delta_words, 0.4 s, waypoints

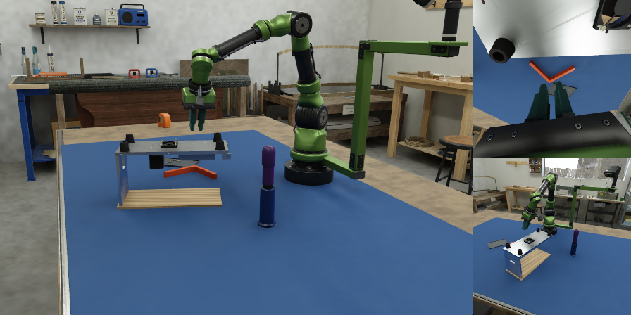R -124 272 1328, -12 93 35, -96 -2 -27, 15. Camera 473, 0 27 96, 100 -1 0

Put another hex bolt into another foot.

R left 36 down 47 away 90 tipnear 1 cw 26
